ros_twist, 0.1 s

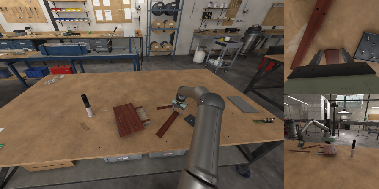R 651 -226 773, 0 0 -100, -71 -70 0, 65. Base. Camera 19 142 1455, 80 -7 -60, -9 -100 0

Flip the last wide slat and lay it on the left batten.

twist: {linear: {x: -0.009, y: 0.011, z: 0.000}, angular: {x: 0.00, y: 0.00, z: 0.00}}
gripper: {position: 0.065}
cmd_vel: {linear: {x: 0.000, y: 0.000}, angular: {z: 0.00}}
